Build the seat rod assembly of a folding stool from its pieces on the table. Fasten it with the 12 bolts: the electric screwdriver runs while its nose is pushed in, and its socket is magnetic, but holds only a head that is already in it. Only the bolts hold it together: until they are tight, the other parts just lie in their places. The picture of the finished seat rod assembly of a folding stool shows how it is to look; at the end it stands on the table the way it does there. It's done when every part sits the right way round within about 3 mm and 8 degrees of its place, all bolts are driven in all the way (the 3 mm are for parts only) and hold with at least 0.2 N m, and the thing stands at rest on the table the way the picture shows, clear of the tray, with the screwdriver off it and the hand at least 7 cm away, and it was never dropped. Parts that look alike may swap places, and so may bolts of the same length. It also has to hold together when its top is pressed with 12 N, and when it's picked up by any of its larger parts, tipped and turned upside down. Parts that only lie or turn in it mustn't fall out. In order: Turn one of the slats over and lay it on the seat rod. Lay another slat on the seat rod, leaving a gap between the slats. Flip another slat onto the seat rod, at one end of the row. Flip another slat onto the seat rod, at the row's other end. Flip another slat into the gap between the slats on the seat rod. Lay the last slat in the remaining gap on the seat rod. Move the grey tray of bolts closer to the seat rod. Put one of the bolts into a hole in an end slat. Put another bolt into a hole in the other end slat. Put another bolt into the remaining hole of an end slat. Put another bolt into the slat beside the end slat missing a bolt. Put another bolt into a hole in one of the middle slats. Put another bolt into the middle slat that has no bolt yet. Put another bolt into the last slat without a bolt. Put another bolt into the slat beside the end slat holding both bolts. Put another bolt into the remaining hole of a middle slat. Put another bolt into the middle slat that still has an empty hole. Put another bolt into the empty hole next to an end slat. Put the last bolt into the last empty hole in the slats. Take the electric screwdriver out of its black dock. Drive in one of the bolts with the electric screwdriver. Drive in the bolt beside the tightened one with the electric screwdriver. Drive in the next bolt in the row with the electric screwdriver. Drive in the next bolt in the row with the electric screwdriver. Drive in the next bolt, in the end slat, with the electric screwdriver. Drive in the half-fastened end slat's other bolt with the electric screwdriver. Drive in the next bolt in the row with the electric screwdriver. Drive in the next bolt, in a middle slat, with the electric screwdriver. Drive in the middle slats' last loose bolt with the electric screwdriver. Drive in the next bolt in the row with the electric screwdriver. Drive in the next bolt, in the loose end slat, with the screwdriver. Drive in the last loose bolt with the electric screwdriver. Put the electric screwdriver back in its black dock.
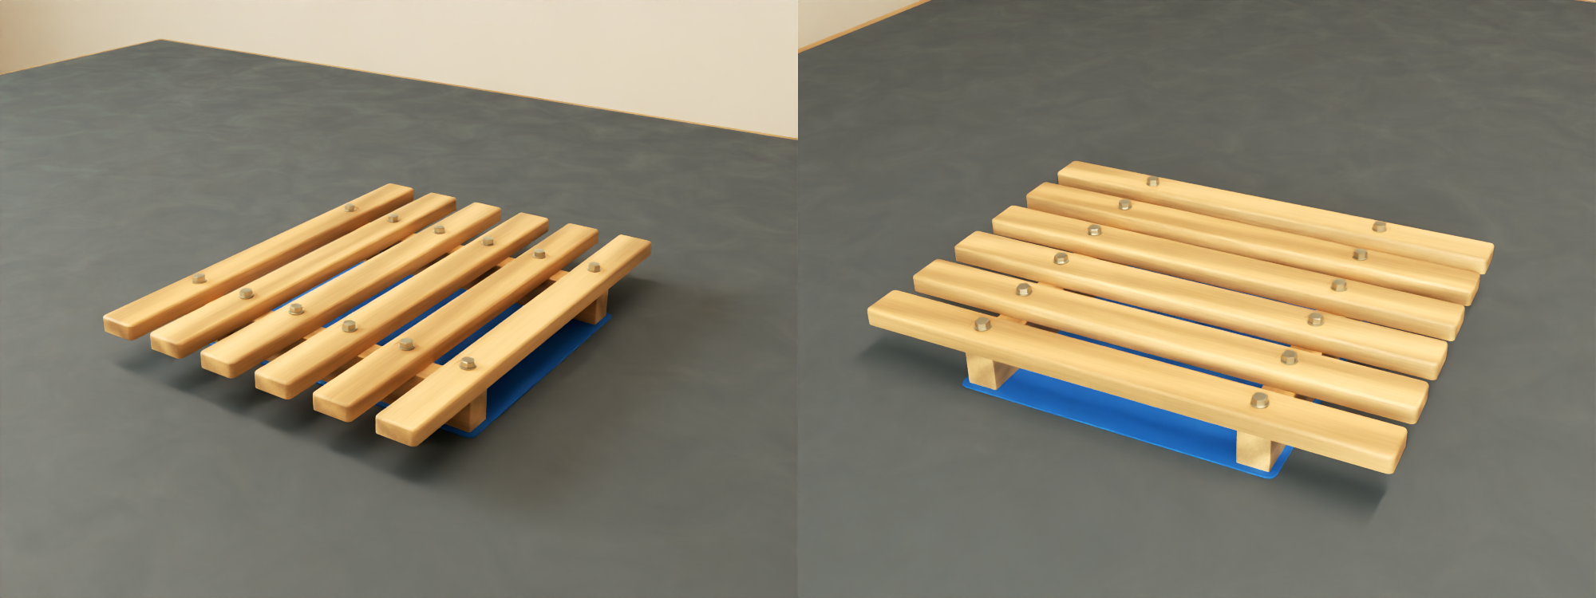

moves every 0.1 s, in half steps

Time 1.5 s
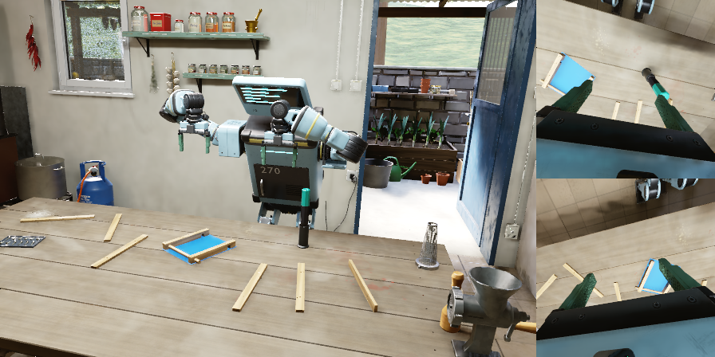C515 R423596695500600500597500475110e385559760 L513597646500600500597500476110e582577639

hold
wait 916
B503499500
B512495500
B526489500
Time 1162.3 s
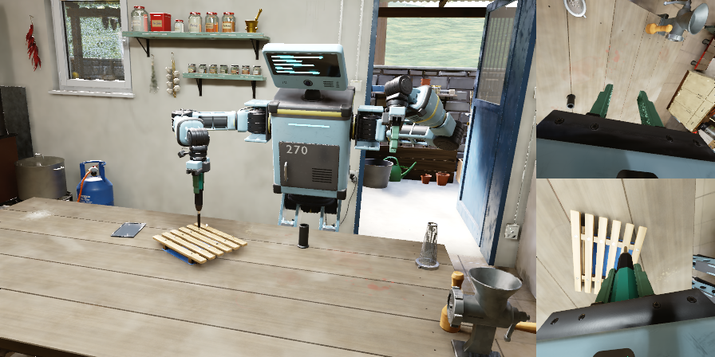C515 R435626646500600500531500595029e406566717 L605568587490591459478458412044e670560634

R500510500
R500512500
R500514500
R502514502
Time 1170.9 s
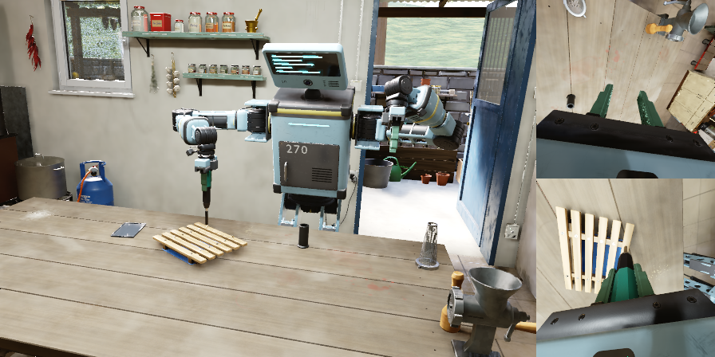C515 R441626653500600500531500595029e406565722 L605568587490591459478458412044e670560634

R500502500
hold
hold
hold
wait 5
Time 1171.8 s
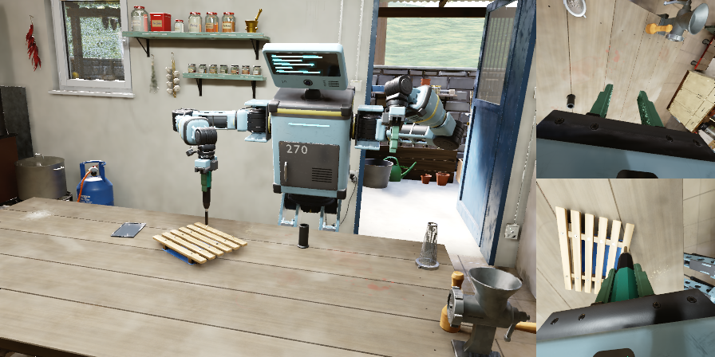C515 R441626653500600500531500595029e406565721 L605568587490591459478458412044e670560634

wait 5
R500500502
R500502502
R500504502
R500508500
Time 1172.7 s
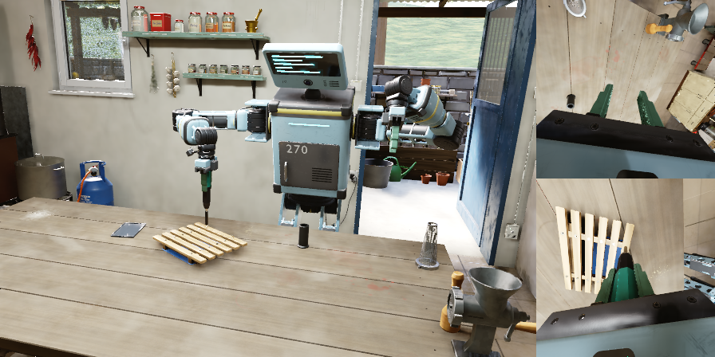C515 R441626653499600500531500595029e406565722 L605568587490591459478458412044e670560634

R500512500
R500512500
R500512500
R500512500
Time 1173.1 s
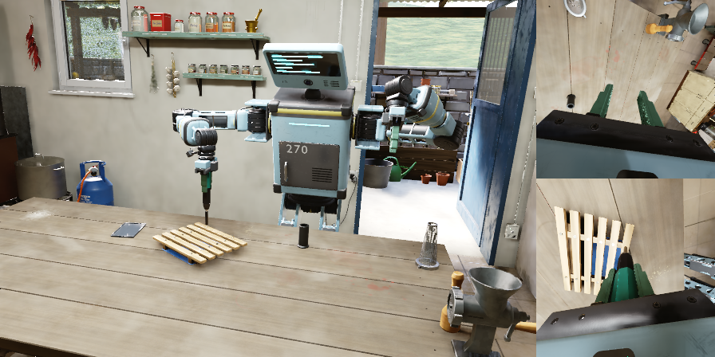C515 R442627653499600500531500595029e406565721 L605568587490591459478458412044e670560634

R500514498
hold
hold
hold
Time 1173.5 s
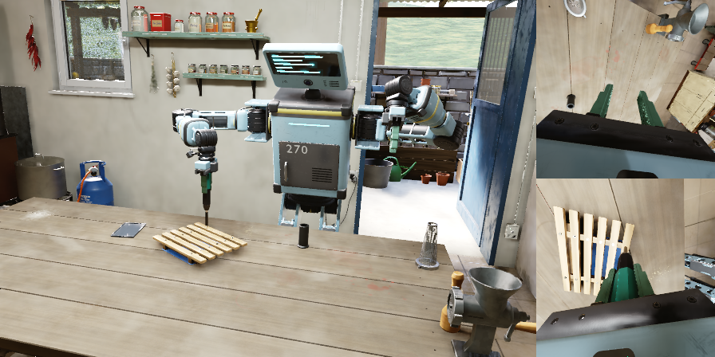C515 R441628653499600500531500595029e406566721 L605568587490591459478458412044e670560634

R500508500
hold
R500510500
hold
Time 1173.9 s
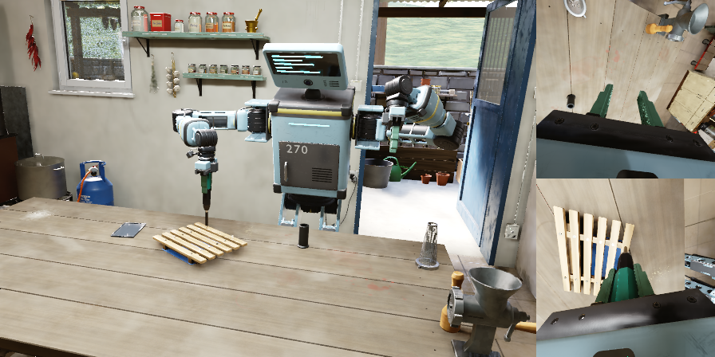C515 R442628653499600500531500595029e406566721 L605568587490591459478458412044e670560634

hold
hold
hold
hold
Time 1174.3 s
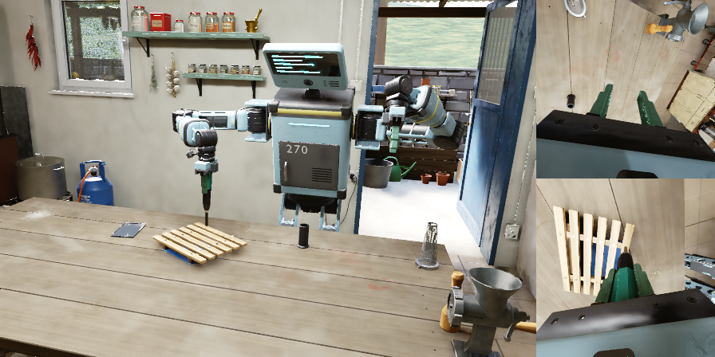C515 R442628653499600500531500595029e406566721 L605568587490591459478458412044e670560634

R500510500
hold
hold
hold
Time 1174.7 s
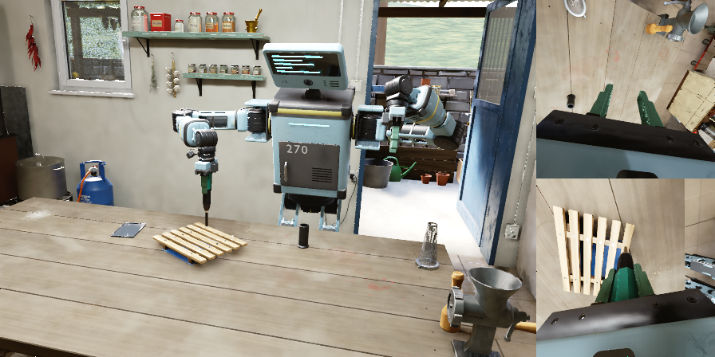C515 R442628653499600500531500595029e406566721 L605568587490591459478458412044e670560634

hold
hold
hold
R498510500
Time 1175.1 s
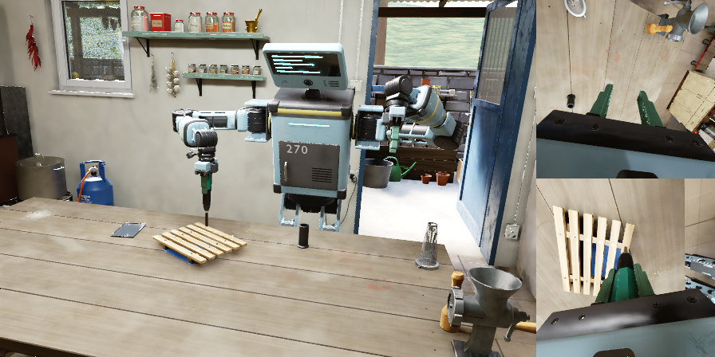C515 R442629653499600500531500595029e406566721 L605568587490591459478458412044e670560634

hold
R500510500
hold
hold
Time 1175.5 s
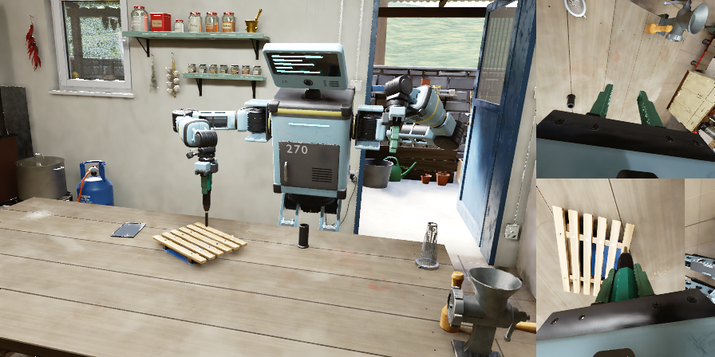C515 R441629653499600500531500595029e406566721 L605568587490591459478458412044e670560634

hold
R500510500
hold
hold
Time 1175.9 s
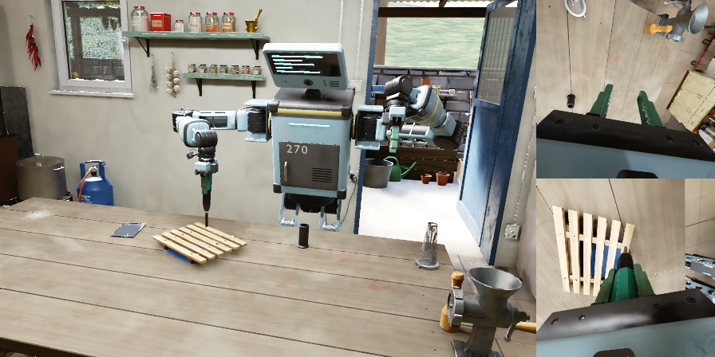C515 R442629653499600500531500595029e406566721 L605568587490591459478458412044e670560634

hold
hold
R500510500
hold
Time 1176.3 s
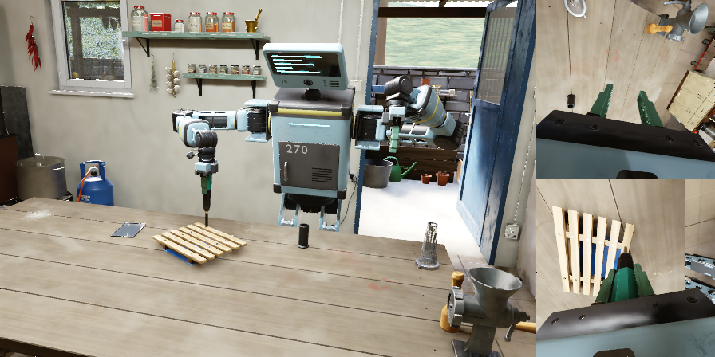C515 R442629653499600500531500595029e406566721 L605568587490591459478458412044e670560634

hold
hold
hold
hold
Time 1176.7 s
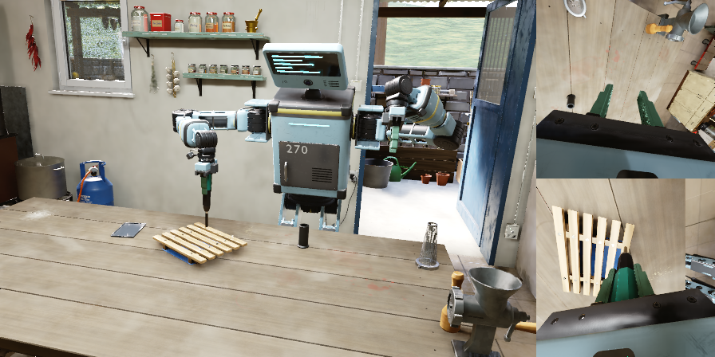C515 R441629653499600500531500595029e406566721 L605568587490591459478458412044e670560634

hold
hold
hold
hold
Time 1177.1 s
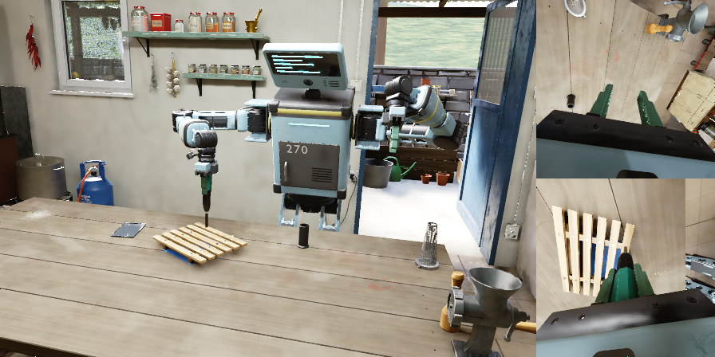C515 R441629653499600500531500595029e406566721 L605568587490591459478458412044e670560634

hold
hold
hold
hold
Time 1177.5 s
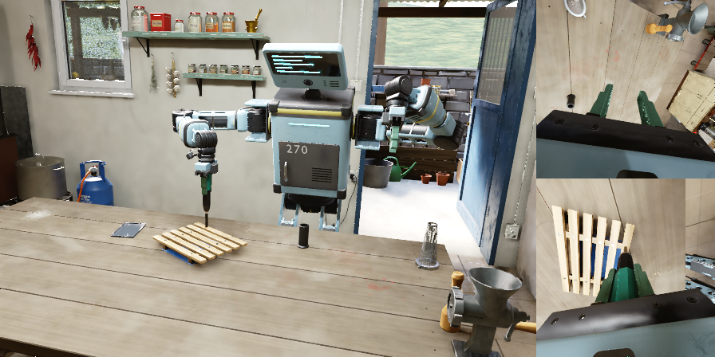C515 R441629653499600500531500595029e406566721 L605568587490591459478458412044e670560634

hold
hold
hold
hold
hold
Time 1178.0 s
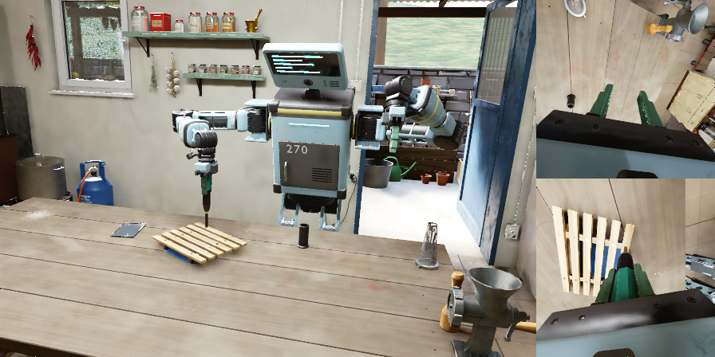C515 R441629653499600500531500595029e406566721 L605568587490591459478458412044e670560634

hold
hold
hold
hold
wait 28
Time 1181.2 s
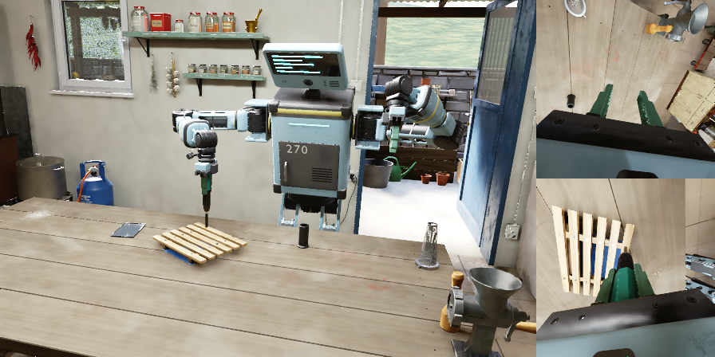C515 R441629653499600500531500595029e406566721 L605568587490591459478458412044e670560634

hold
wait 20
R500504500
R500500500
R500492500
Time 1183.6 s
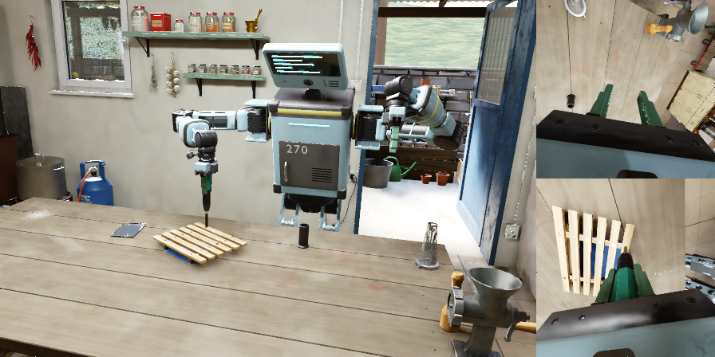C515 R441629653499600500531500595029e406566721 L605568587490591459478458412044e670560634

R502486500
R504476497
R509466493
R520468483
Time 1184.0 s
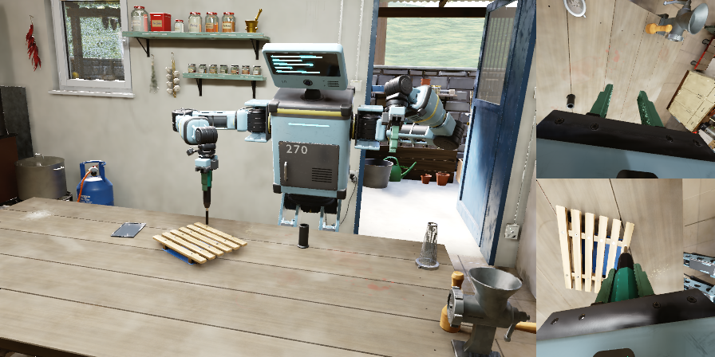C515 R442624653500600500531500595029e406565721 L605568587490591459478458412044e670560634

R530472473
R541476464
R552480456e509490428
R563486448 Le500500500
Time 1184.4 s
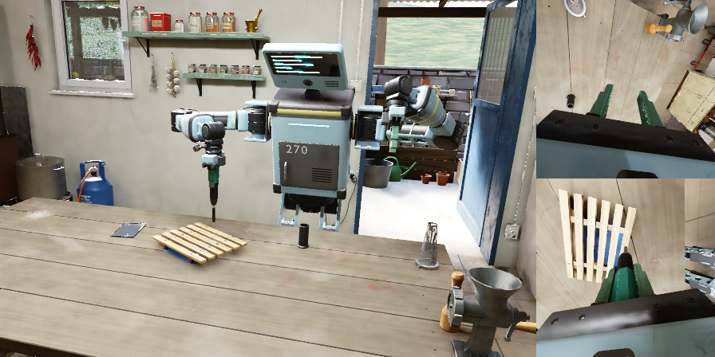C515 R451619645500600500531500595029e407564708 L605568587490591459478458412044e670560634

R568492443
R568496439
R562508444
R553506452
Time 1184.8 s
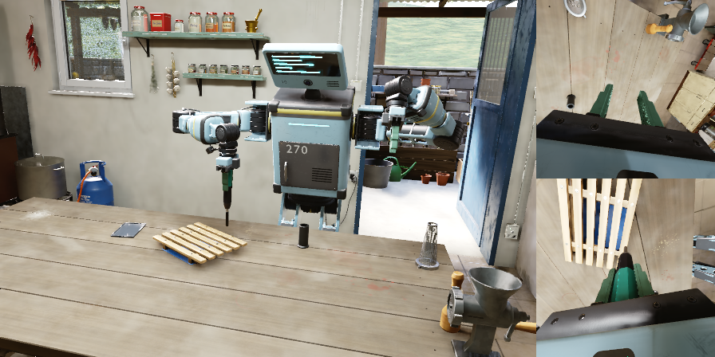C515 R466619632500600500531500595029e414563689 L605568587490591459478458412044e670560634

R543508463
R529510475
R518510483
R507508491
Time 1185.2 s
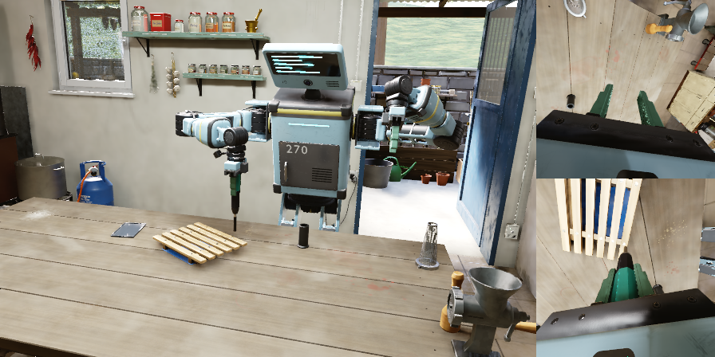C515 R473621626500600500531500595029e418564680 L605568587490591459478458412044e670560634

hold
R500500500
hold
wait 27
R498500502
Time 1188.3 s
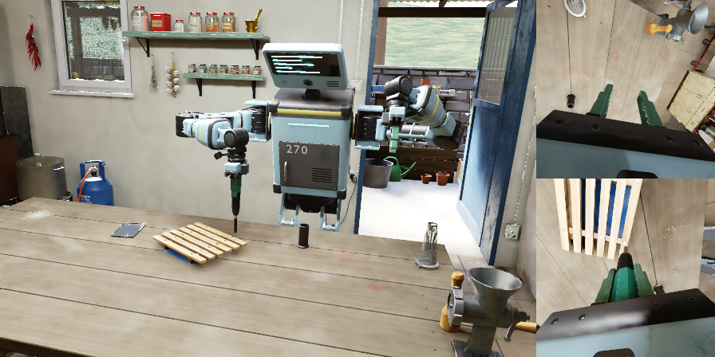C515 R473622625500600500531500595029e418564680 L605568587490591459478458412044e670560634

R494502503
R490506501
R490510501
R492510503
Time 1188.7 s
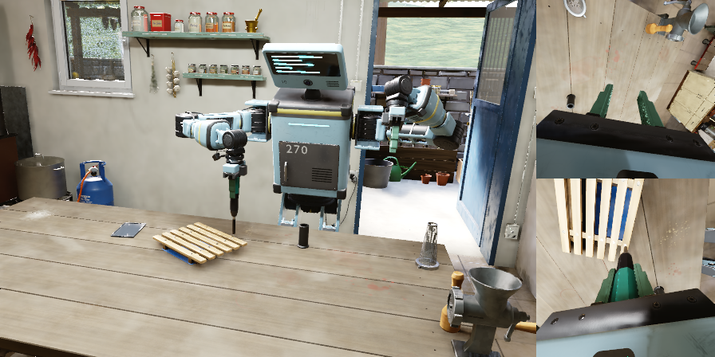C515 R471624626500600500531500595029e418565681 L605568587490591459478458412044e670560634

R494506503
R498504500
R500504498
hold
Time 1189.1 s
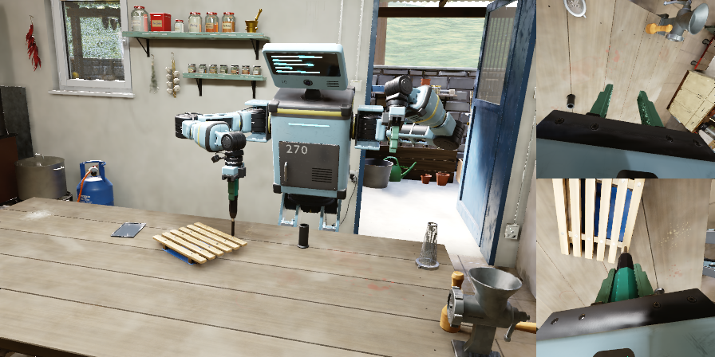C515 R471626626500600500531500595029e417566682 L605568587490591459478458412044e670560634

R500500500
R502500502
R502502502
R500502500
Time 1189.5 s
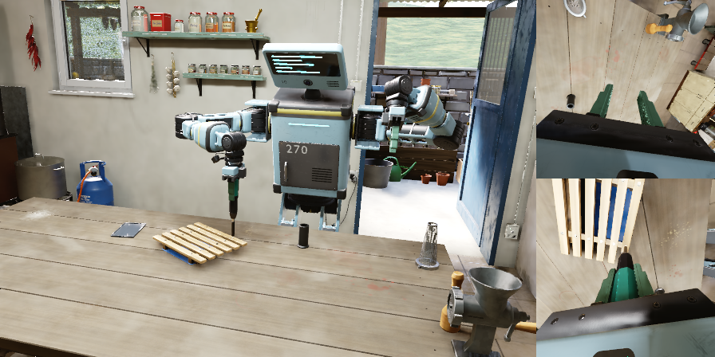C515 R471626626500600500531500595029e417566682 L605568587490591459478458412044e670560634

hold
hold
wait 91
R500500500
R500498500
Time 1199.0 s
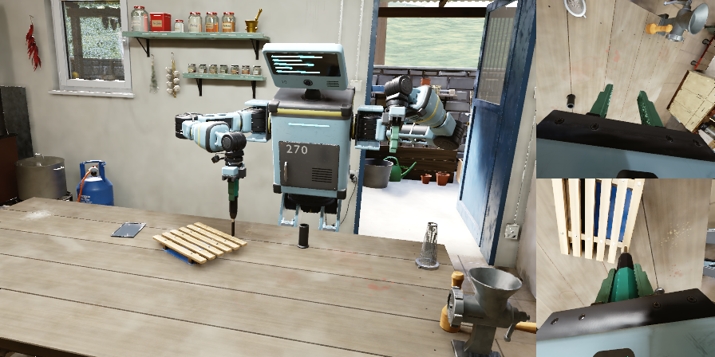C515 R471626626500600500531500595029e417566682 L605568587490591459478458412044e670560634

R500496500
R500494500
hold
R500496500
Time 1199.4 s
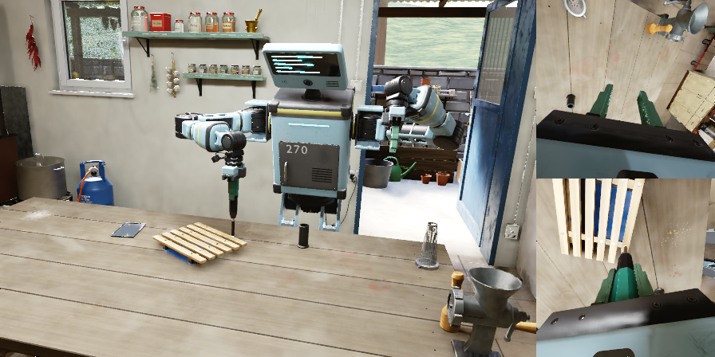C515 R471626626500600500531500595029e417566682 L605568587490591459478458412044e670560634

hold
R498500500
hold
hold
R500502500
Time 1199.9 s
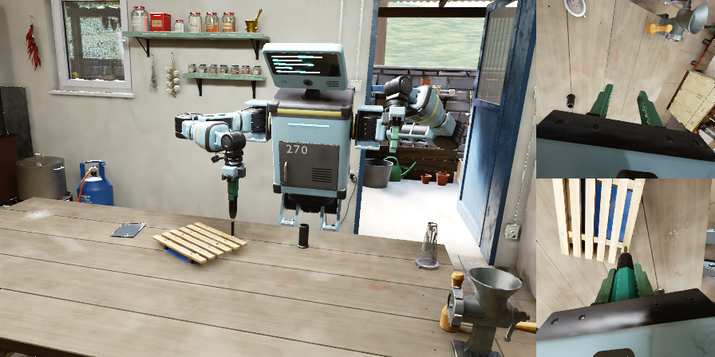C515 R470626626500600500531500595029e417566682 L605568587490591459478458412044e670560634

hold
hold
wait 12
R500502502
R500504502
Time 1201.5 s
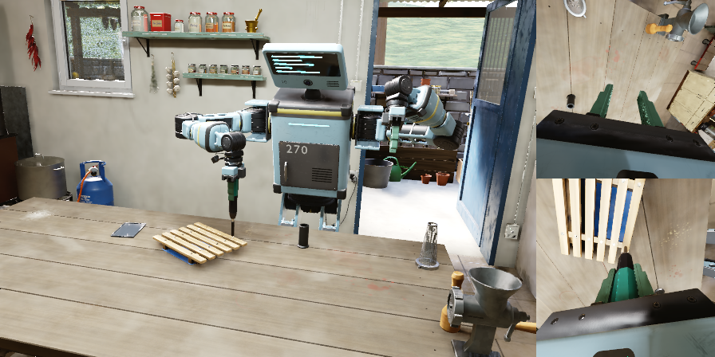C515 R470626626500600500531500595029e417566682 L605568587490591459478458412044e670560634

R500506500
R500510500
R500512500
R500514502
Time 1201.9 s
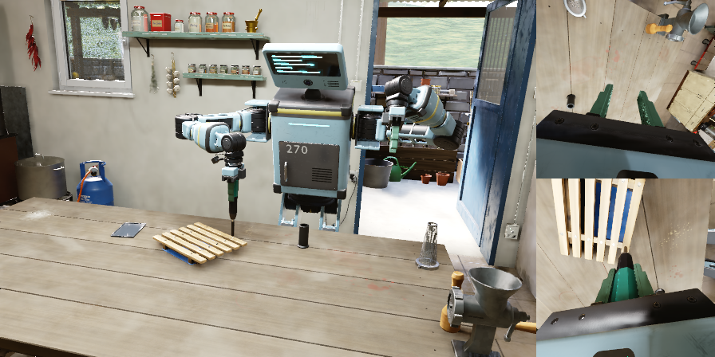C515 R470627626500600500531500595029e417566682 L605568587490591459478458412044e670560634

R502512502
R500510500
R500510500
hold
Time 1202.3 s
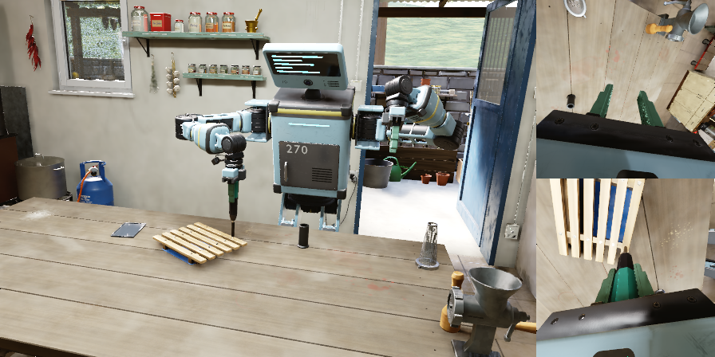C515 R471628626500600500531500595029e417567682 L605568587490591459478458412044e670560634

hold
hold
R498508500
hold
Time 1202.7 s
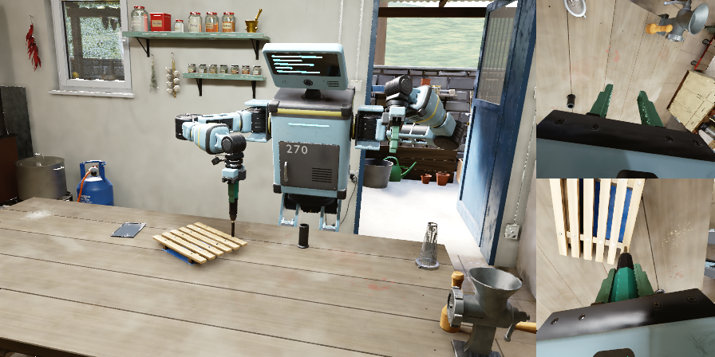C515 R471628626500600500531500595029e417567682 L605568587490591459478458412044e670560634

R500510500
hold
hold
hold
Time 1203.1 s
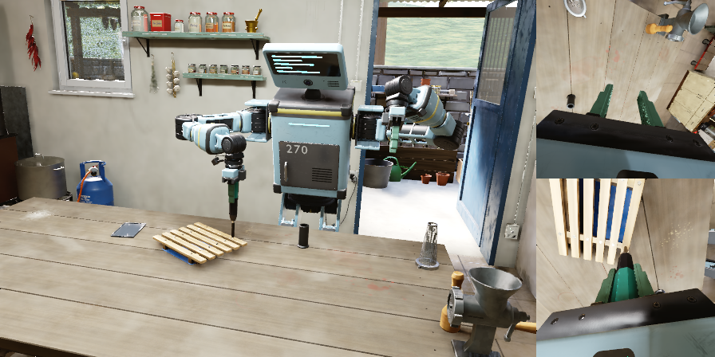C515 R471628626500600500531500595029e417567682 L605568587490591459478458412044e670560634

hold
R498508502
hold
R500510500
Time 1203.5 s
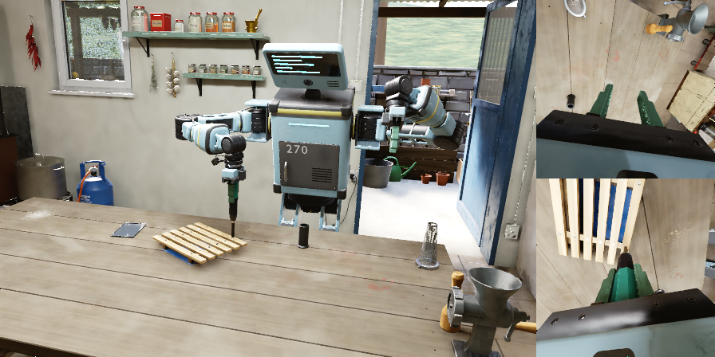C515 R471628626500600500531500595029e417567682 L605568587490591459478458412044e670560634

hold
hold
hold
hold
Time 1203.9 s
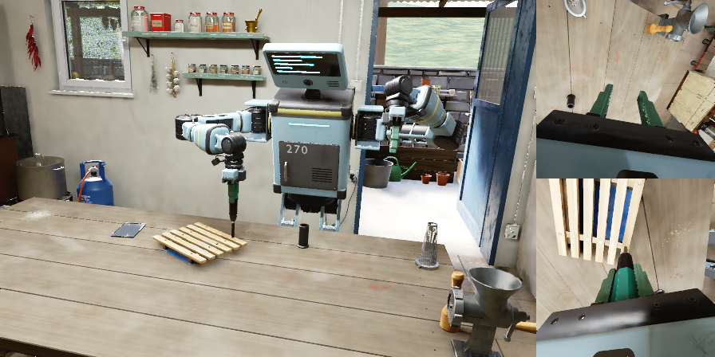C515 R471629626500600500531500595029e417567682 L605568587490591459478458412044e670560634

R498510500
hold
hold
hold
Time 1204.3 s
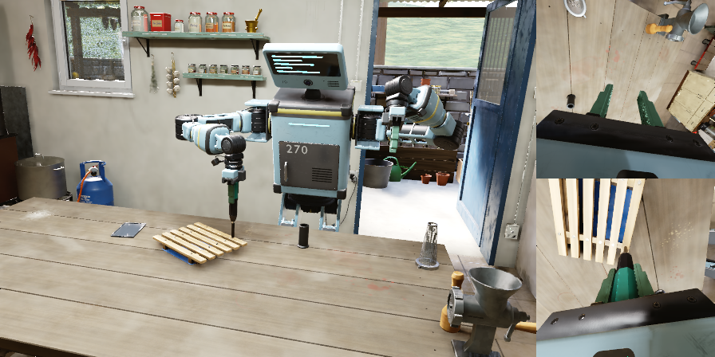C515 R471629626500600500531500595029e417567682 L605568587490591459478458412044e670560634

hold
hold
hold
hold
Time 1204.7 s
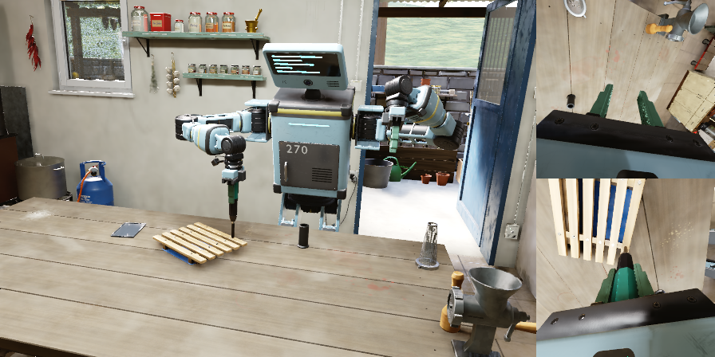C515 R471629626500600500531500595029e417568682 L605568587490591459478458412044e670560634

R500510500
hold
R500508500
hold
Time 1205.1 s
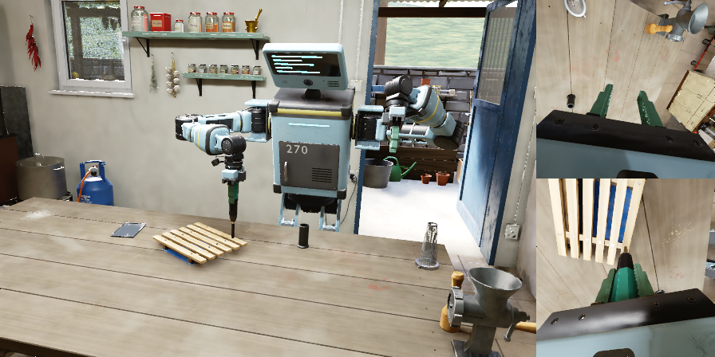C515 R471629626500600500531500595029e417568682 L605568587490591459478458412044e670560634

hold
hold
hold
hold
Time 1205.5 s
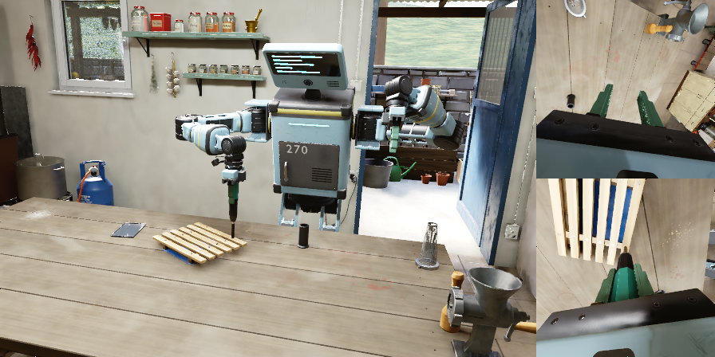C515 R471629626500600500531500595029e417568682 L605568587490591459478458412044e670560634

hold
hold
hold
hold
